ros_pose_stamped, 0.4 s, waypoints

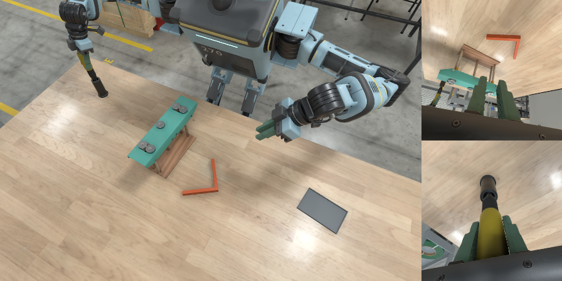R 395 -503 187, 21 -7 -97, 34 94 0, 35. L 454 289 265, 23 -61 -76, 94 34 1, 17. Base. Camera 904 369 901, -47 -27 -84, -46 89 -2
right_pose: {position: {x: 0.3952, y: -0.5030, z: 0.1867}, orientation: {x: 0.173, y: 0.978, z: -0.018, w: 0.112}}
right_gripper: {position: 0.0346}
left_pose: {position: {x: 0.4538, y: 0.2892, z: 0.2652}, orientation: {x: 0.540, y: 0.766, z: -0.195, w: 0.288}}
left_gripper: {position: 0.0171}
base: {forward: 0.0000, left: 0.0000, turn_left: 0.000}

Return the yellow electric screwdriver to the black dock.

right_pose: {position: {x: 0.3942, y: -0.5026, z: 0.1785}, orientation: {x: 0.173, y: 0.978, z: -0.019, w: 0.112}}
right_gripper: {position: 0.0156}
left_pose: {position: {x: 0.4536, y: 0.2893, z: 0.2652}, orientation: {x: 0.540, y: 0.766, z: -0.195, w: 0.288}}
base: {forward: 0.0000, left: 0.0001, turn_left: 0.000}
